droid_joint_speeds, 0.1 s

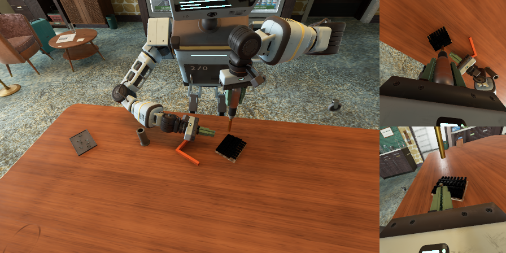R joints 81 38 -74 106 -58 24 -67, 466 31 76, 7 98 -21, 100 -7 0, 3. L joints 146 27 -92 95 -67 97 86, 489 103 292, 0 0 -100, 29 -96 0, 34. Torso joints 349. Base. Camera 997 17 717, -66 -11 -74, -10 99 -5

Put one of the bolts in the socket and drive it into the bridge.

[0.02, -0.03, -0.02, -0.02, -0.02, -0.02, 0.03, 1.00, 0.00, 0.00, 0.00, 0.00, 0.00, 0.00, 0.00, 1.00, 0.000, 0.000, 0.000, 0.00]
